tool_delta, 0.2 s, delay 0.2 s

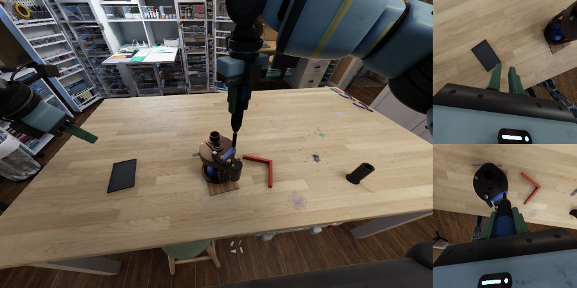R 60 206 352, 1 100 -2, 87 0 49, 32. L -338 254 283, 19 93 33, 88 0 -48, 17. Base. Head -6 45. Camera 530, 0 71 71, 100 0 0

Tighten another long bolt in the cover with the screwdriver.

R501500504500500500468 L500500501500500500499
